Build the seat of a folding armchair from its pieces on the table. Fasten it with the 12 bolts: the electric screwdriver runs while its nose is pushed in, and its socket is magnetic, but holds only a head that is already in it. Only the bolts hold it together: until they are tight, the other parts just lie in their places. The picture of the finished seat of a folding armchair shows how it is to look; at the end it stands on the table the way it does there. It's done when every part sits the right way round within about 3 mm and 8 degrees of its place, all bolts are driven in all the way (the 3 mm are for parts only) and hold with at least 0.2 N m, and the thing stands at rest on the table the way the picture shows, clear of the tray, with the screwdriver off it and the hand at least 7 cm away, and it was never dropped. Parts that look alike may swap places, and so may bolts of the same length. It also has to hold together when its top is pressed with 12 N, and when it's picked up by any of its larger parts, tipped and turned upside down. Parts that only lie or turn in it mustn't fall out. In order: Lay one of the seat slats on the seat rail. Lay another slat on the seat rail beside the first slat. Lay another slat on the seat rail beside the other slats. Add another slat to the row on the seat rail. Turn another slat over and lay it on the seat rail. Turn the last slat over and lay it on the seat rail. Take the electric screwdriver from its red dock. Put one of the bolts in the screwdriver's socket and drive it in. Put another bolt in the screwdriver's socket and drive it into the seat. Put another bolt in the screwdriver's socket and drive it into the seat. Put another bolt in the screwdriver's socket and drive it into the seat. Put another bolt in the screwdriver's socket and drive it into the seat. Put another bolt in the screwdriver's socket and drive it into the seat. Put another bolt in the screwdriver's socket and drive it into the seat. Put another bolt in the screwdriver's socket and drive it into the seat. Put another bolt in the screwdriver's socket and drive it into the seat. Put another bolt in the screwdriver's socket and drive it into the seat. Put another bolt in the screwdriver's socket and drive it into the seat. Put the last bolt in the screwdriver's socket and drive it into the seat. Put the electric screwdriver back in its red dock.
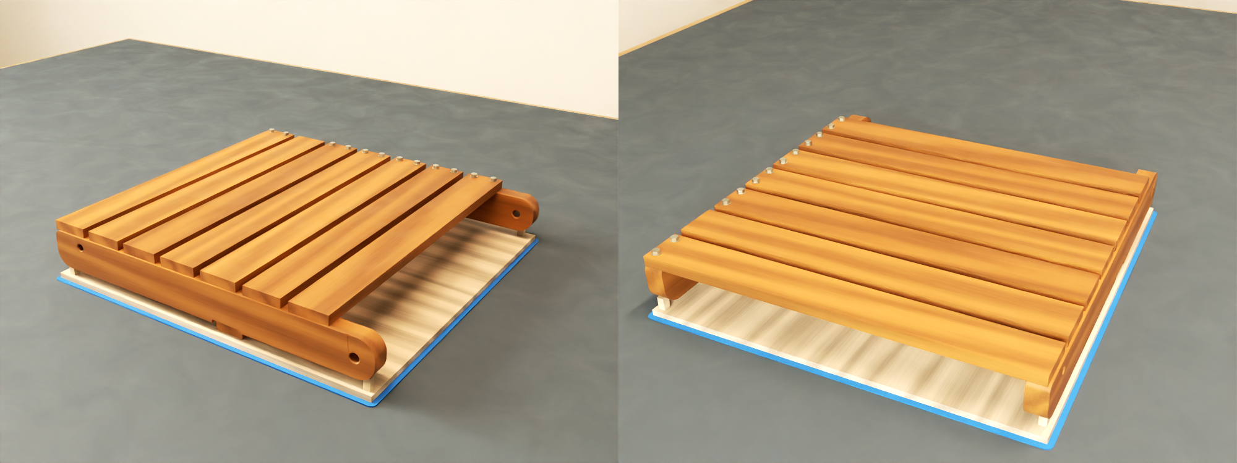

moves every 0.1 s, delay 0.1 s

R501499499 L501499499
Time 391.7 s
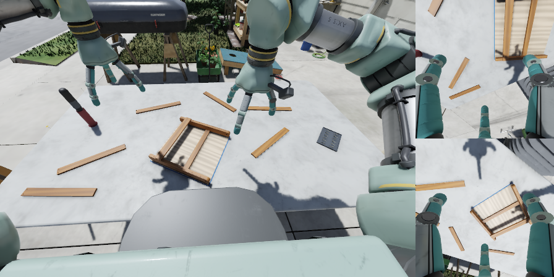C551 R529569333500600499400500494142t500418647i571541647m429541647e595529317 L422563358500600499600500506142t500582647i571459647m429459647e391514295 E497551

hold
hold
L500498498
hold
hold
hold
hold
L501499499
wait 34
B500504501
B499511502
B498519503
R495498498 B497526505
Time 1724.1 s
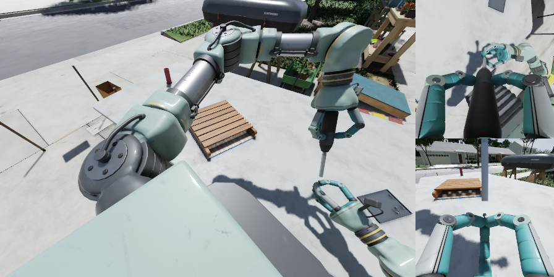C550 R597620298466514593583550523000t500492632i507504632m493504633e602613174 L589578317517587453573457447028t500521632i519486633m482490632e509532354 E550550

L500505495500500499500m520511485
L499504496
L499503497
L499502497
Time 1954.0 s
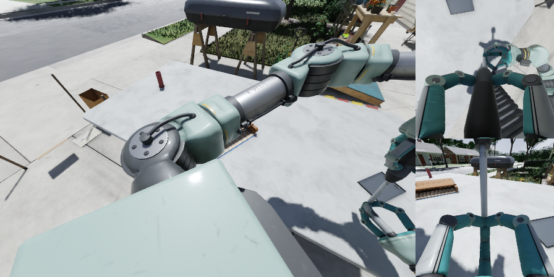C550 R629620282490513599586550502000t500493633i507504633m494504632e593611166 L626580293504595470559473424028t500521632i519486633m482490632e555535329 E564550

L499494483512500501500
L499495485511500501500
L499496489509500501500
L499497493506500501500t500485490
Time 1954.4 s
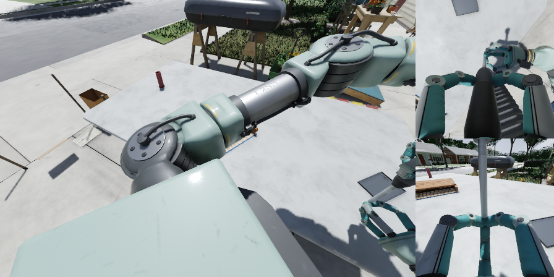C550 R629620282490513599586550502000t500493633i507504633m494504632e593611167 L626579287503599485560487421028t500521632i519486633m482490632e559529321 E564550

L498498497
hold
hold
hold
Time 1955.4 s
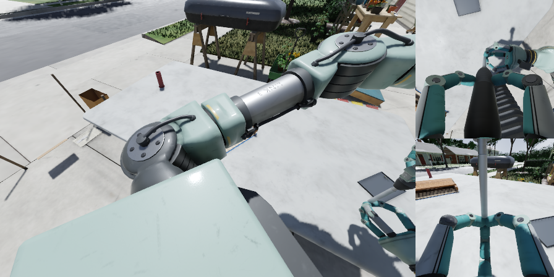C550 R629620282490514599586550502000t500493633i507504633m494504632e593611167 L627579286502599489560490421028t500521633i519486633m482490632e560528318 E564550

L509499498502496508500
L511500494504494509500
L509500491507493508500
L505499489509492506500
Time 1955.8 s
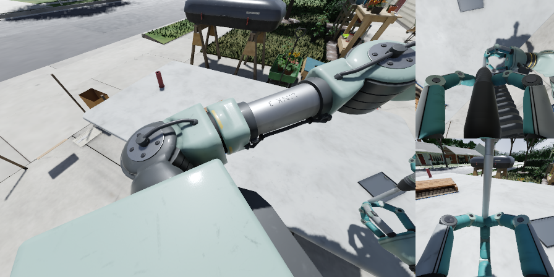C550 R629620282490514599586550502000t500493633i507504633m494504632e593611166 L630579284493599492565498424028t500521632i519486633m482490632e564528306 E564550

L499497486512491502500
L492498485514489497500
L486499489511490493500
L484500494507491490500
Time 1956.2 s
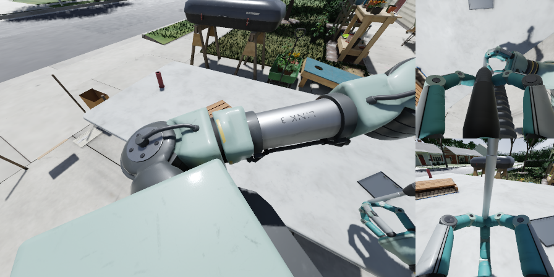C550 R629620282490513599586550502000t500493633i507504633m494504632e593611167 L631579280492599507574511434028t500521632i519486633m482490632e567528291 E564550

L484500497503492489500i479513484
L483499501499491489500
L481499507493489488500
L486498515488487492500e485516550
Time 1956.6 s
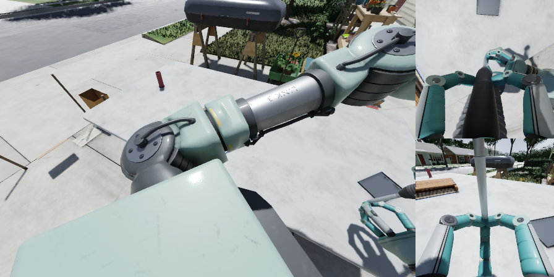C550 R629620282490513599586550502000t500493633i507505633m494504632e593611167 L626580278505599510582501443028t500521632i519486633m482490632e563524307 E564550

L494498521484487498500
L505499519486487506500i479514484
R499499500 L513499513490488512500
Ri494496495 L515498502496490513500
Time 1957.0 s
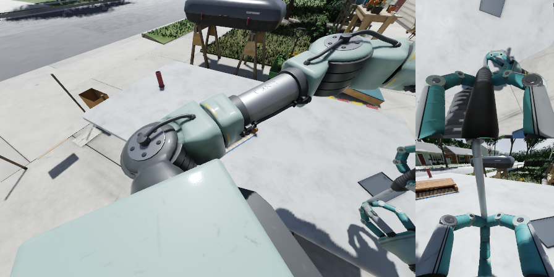C550 R630620281490514599586550502000t500493633i507504633m494504631e594611166 L625580284506600493591492459028t500521632i519486633m482490632e559529321 E564550

Rt500506496i493496495m504497497 L512498496501492510500
Ri492495494m505496496 L508498493504493508500
Rt500507495i492495493m506496496 L506498493506493507500
L503498489509492504500
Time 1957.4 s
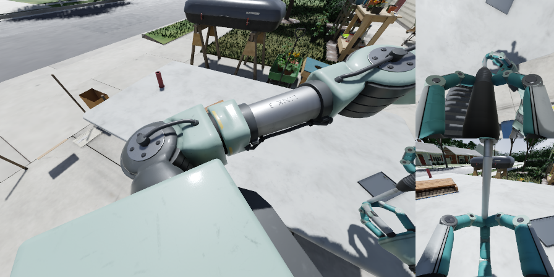C550 R629620282490514599586550502000t500493633i507505633m494504632e593611167 L630580284492599493595505469028t500521632i519486633m482490632e565529305 E564550

L499498483514490501500
Rt500505496i493495495m505497497 L493498484513490497500
Rt500504497i495496496m503497498 L488498489510491494500
L486498496506493492500t500485491
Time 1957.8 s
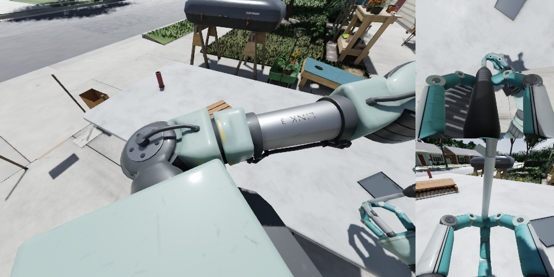C550 R629620282490513599586550502000t500494633i506504633m494504632e593611167 L631580279492599507598510482028t500521632i519486633m482490632e567529291 E564550

L485497498503493491500
L482498502499491489500
L481498507494489487500
L486498515488488491500t500486491i480514484m519509485
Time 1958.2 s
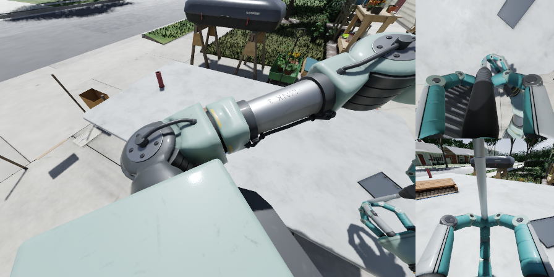C550 R629620282490513599586550502000t500494633i506504633m494504632e593611167 L626580278504599510600497493028t500521632i519486633m482490632e564525306 E564550

L495498520485487497500
Rm504497498 L506499515489487505500
L512498505495487510500m519509486
L510497494502488509500
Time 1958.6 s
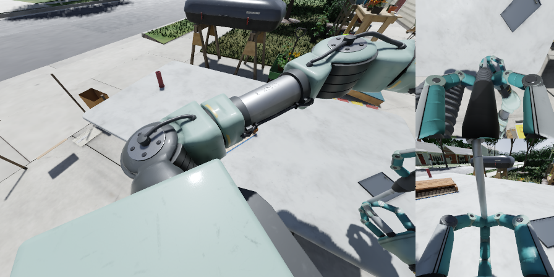C550 R630620281490514599586550502000t500494633i506504633m494504632e594611166 L626580283506600496599495511028t500521632i519486633m482490632e560529319 E564550

L504496491506490505500
L499495493505494501500
L497494498i479514483
L497494501
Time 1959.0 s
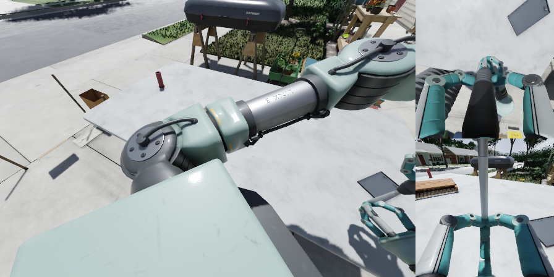C550 R629620282490513599586550502000t500493633i507504633m494504632e593611167 L628579281499600501598500522028t500521632i519486633m482490632e563528309 E564550

L497494501
hold
Li480514484
L497496499
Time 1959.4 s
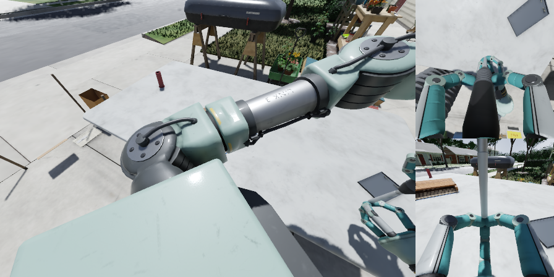C550 R629620282490513599586550502000t500493633i507504633m494504632e593611167 L628578281500600501598500522028t500521633i519486633m482490632e563527309 E564550

hold
Lm518509486
hold
hold
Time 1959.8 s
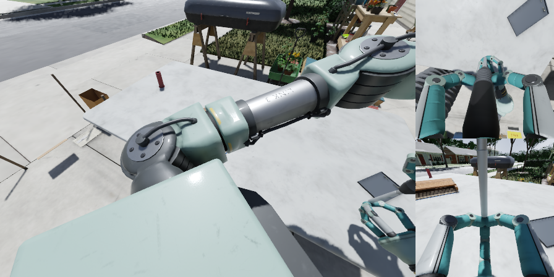C550 R629620282490514599586550502000t500493633i507504633m494504632e593611167 L628578281500600501598500522028t500521633i519486633m482490632e563527309 E564550

L498497500
hold
Li479514483
hold
Ri494497495
hold
Li480514483
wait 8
Rt500503498i496498497m502498498
Rt500501500i499500500m501500500
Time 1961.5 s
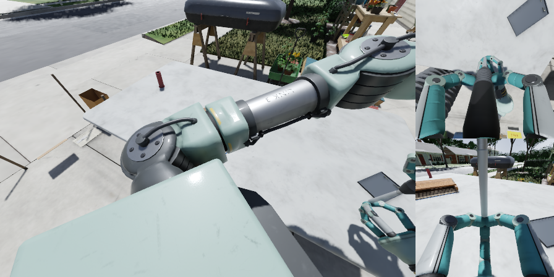C550 R629620282490514599586550502000t500493633i507504633m494504632e593611167 L628578281500600501598500522028t500521633i519486633m482490632e563527308 E564550

Rt500499500i501501500m499501500
Rt500497500i502501500m498501500
Rt500494499i504503499m496502500
hold
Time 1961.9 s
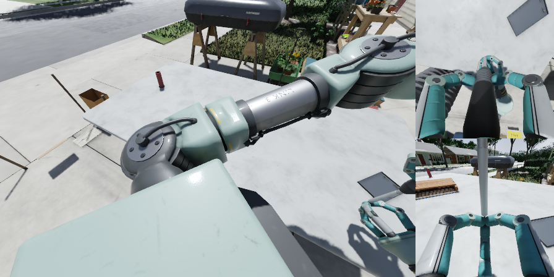C550 R629620282490514599586550502001t500492634i508504634m493505632e593611167 L628578281500600501598500522028t500521633i519486633m482490632e563527308 E564550

Rt500497499
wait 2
Rm499500500
hold
L498496501
L498494501
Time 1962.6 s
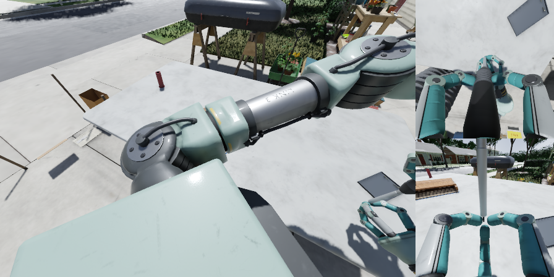C550 R629620282490514599586550502010t500487632i511507633m489507632e593611167 L628578281500600501598500522028t500521633i519486633m482490632e563527308 E564550

L497492501
L497489500
L497485501m518509487
L494484506501501500500
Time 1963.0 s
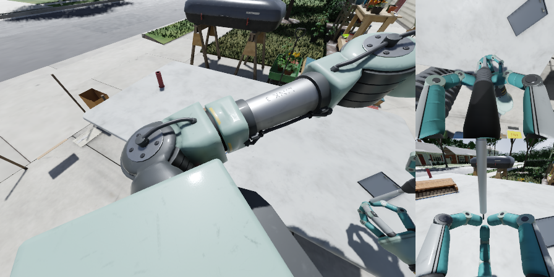C550 R629620282490514599586550502010t500487632i511507633m489507632e593611167 L628576281499600501598500522028t500521633i519486633m482490632e563525308 E564550

L484490519502504500500
L474497533504508501500i480515483
L467501544505511501500m518508487
L463503547505513501500
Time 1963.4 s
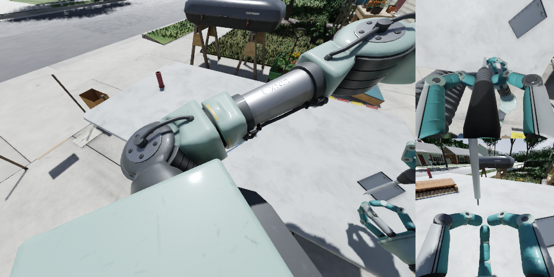C550 R629620282490513599586550502010t500487632i511507633m489507632e593611167 L623573287499600504599500517028t500521633i519486633m482490632e559522315 E564550

L461503547505513501500i480514484
L460504545505513502500
L462504544506513503500
L463504543506513503500
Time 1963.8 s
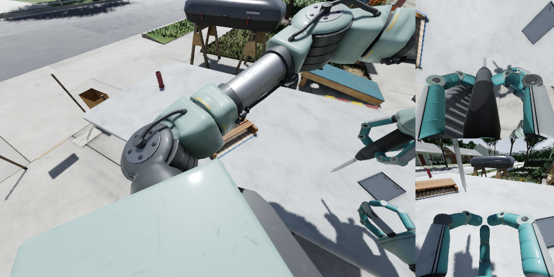C550 R629620282490514599586550502010t500487632i511507633m489507632e593611166 L610575305499599510600501500028t500521633i519486633m482490632e548520333 E564550

L463504543506512503500e470501532
L463503543505512503500
L465503544505512503500
L466503546505512503500
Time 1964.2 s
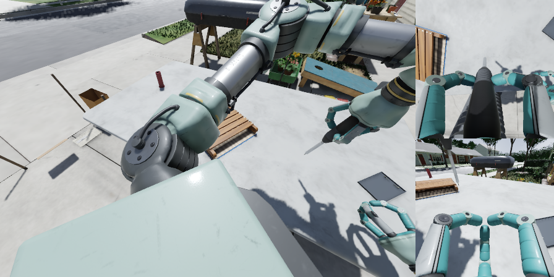C550 R630620282490514599586550502010t500487632i511507633m489507632e593611166 L596577322498598518599505484028t500521633i519486633m482490632e536519346 E564550

L466503546506512504500i480515483
L464503545506513504500
L463503545506513504500
L463504545505512504500
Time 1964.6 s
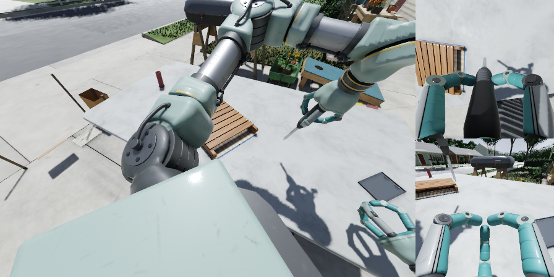C550 R630620282490514599586550502010t500487632i511507633m489507632e594611166 L585579337498597524595510470028t500521633i519486633m482490632e521518356 E564550

L464504545505512505500
L464504544505512505500
L464503543506512505500
L464503542506511505500
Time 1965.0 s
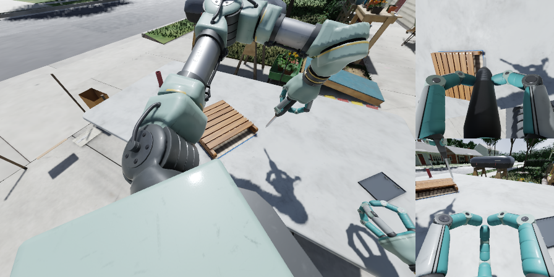C550 R630620282490514599586550502010t500487632i511507633m489507632e594611166 L569582357497595532587518454028t500521633i519486633m482490632e505519363 E564550

L464503543506511505500m517508488
L465503544506511506500
L464503545506512506500
L464503545506512506500
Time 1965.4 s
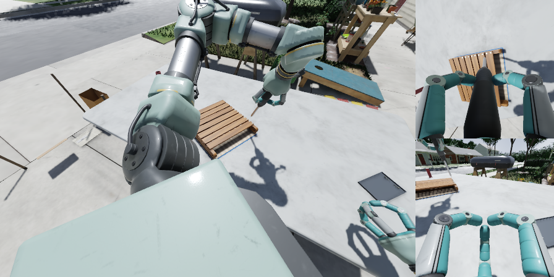C550 R630620282490514599586550502010t500487632i511507633m489507632e594611166 L556584374496592539577528443028t500521633i519486633m482490632e490521367 E564550

L463503545505511506500e463518506
L464503543505511506500
L468505538505510506500
L474506530505508505500e478519503
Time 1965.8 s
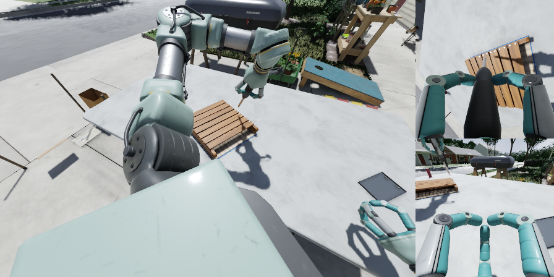C550 R630620282490514599586550502010t500487632i511507633m489507632e594611166 L542586392496589546565537434028t500521633i519486633m482490632e474527369 E564550

L484510518503505504500
L492512507
L498511500
L499507497
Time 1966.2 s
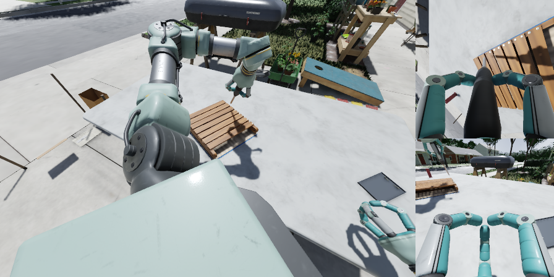C550 R630620281490514599586550502010t500487632i511507633m489507632e594611166 L535590401495587549558543431027t500521633i519486633m482490632e468534370 E564550

hold
hold
hold
hold
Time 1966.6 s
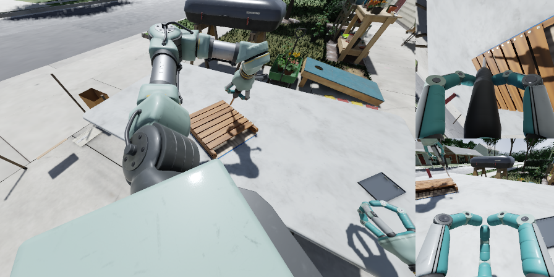C550 R630620281490514599586550502010t500487632i511507633m489507632e594611166 L535593401495587550558543431027t500521633i519486633m482490632e468534370 E564550

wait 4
Lt501486491
Lt501486491
Lt501486491
Lt501486491
Lt501486491
Lt501486491
Lt501486491
Lt501486491
Lt501486491
Lt501486491
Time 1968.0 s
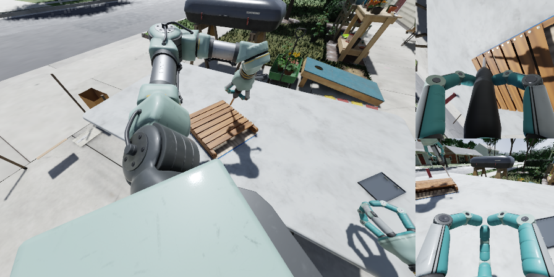C550 R630620281490514599586550502010t500487632i511507633m489507632e594611166 L535593401495587550558543431027t500521633i519486633m482490632e468534370 E564550

Lt501486491
Lt501486491
Lt501486491
Lt501486491
Lt501486491i480515482
Lt501486491
Li480515483m516508489
Lt501486491
Lt501486491
Lt501486491i480515482
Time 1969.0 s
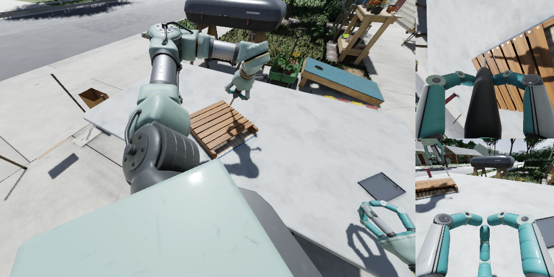C550 R630620281490514599586550502010t500487632i511507633m489507632e594611166 L535593401495587550558543431028t500521633i519486633m482490632e468534370 E564550

Lt501486491
Lt501486491
Lt501486491
Lt501486491
hold
Lt501485491
Lt501485491
Lt501485491
Lt501485491
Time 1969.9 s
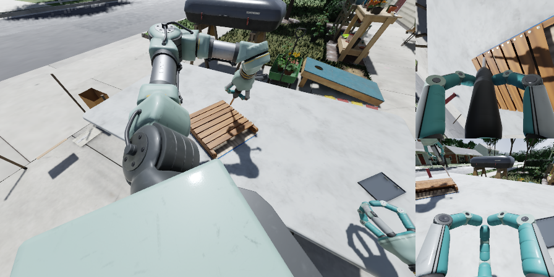C550 R630620281490514599586550502010t500487632i511507633m489507632e594611166 L535593401495587550558543431027t500521633i519486633m482490632e468534370 E564550

Lt501485491
Lt501485491
Lt501485491
Lt501485491
Lt501485491
Lt501485491
Lt501485491
Lt501485491
Lt501485491
Lt501485491
Lt501485491
Lt501485491
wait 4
L500498499
L500499499
L500500500501500499500
L500501501t501485490
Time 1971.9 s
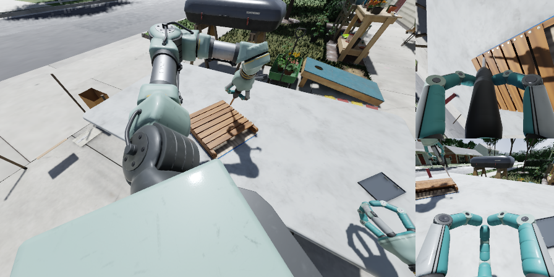C550 R630620281490514599586550502010t500487632i511507633m489507632e594611166 L535594401495587550558543431027t500521633i519486633m482490632e468535370 E564550

L501501502t501485490
L501501503t501485490
L501501502t501485490
L500501502t501485490
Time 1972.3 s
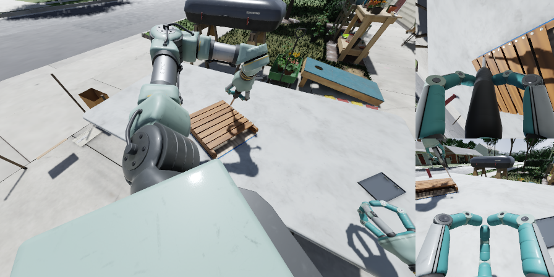C550 R630620281490514599586550502010t500487632i511507633m489507632e594611166 L535595403496586550558543431027t500521633i519486633m482490632e468535370 E564550

L500500500t501485490
L500499499t501485490
Lt501485490
Lt501485490
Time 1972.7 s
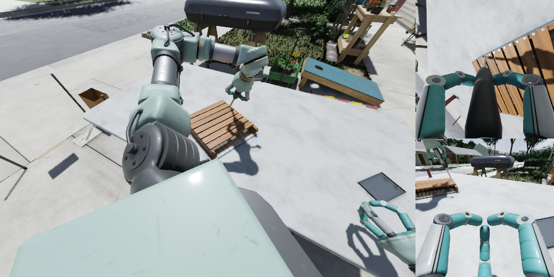C550 R630620281490514599586550502010t500487632i511507633m489507632e594611166 L536597403496586550558543431027t500521633i519486633m482490632e469536370 E564550

Lt501485490
Lt501485490
Lt501485490
Lt501485490
Lt501485490
Lt501485490
Lt501485490
Lt501485490
Lt501485490
Lt501485490
Lt501485490
Lt501485490
Lt501485490
Lt501485490
Lt501485490
Lt501485490
Lt501485490
Lt501485490m516507490
Lt501485490
Lt501485490
Lt501485490
Lt501485490
Lt501485490
Lt501485490
Lt501485490i480516483
L500498498500501499500t501485490
L501499498499501499500t501485490
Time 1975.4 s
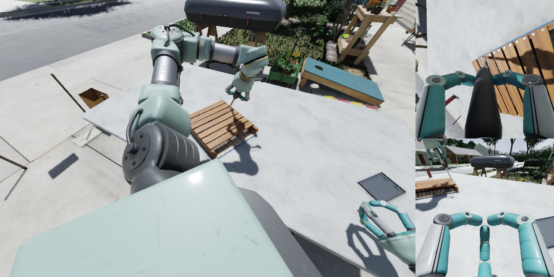C550 R630620281490514599586550502010t500487632i511507633m489507632e594611166 L536597403496586550558543431027t500521633i519486633m482490632e469536370 E564550

L501500497t501485490i481515483
L501499497t501485490
L500499496t501485490
Lt501485490
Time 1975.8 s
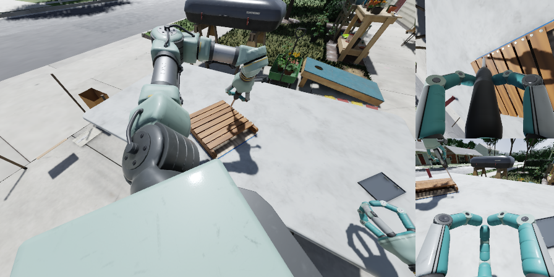C550 R630620281490514599586550502010t500487632i511507633m489507632e594611166 L536597403497587549558542430027t500521633i519486633m482490632e469536370 E564550

L499498497t501485490i480515483
Lt501485490
L500497499499500500500t501485490
L500496500498500500500t501485490
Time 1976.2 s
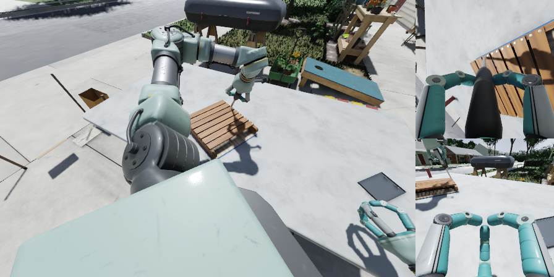C550 R630620281490514599586550502010t500487632i511507633m489507632e594611166 L536598403497587549558542430027t500521633i519486633m482490632e469536370 E564550

L499494505495500499500t501485490i481515484m515507490
L498491510491500499500t501485490
L497490516487500499500t501485490
L496491520485500499500t501485490i480515483
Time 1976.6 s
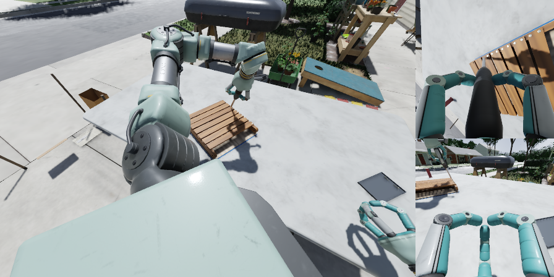C550 R630620282490514599586550502010t500487632i511507633m489507632e594611166 L536597405497590544558537428027t500521633i519486633m482490632e468536370 E564550

L496492523484499498500t501485490i481515484
L496492526483499498500t501485490
L497493527482500498500t501485490
L497495526483500498500t501484490m516508490
